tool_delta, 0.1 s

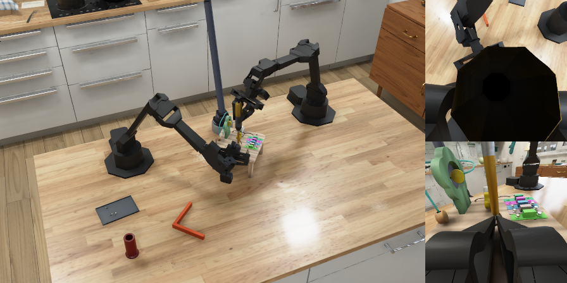R 87 1200 1457, 32 27 91, 94 3 -34, 2. L 87 1061 1461, -38 87 -31, -66 -2 75, 28. Camera 1310, -1 63 78, 100 1 0

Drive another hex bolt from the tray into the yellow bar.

R500500500500500500498 L500499500502500496495
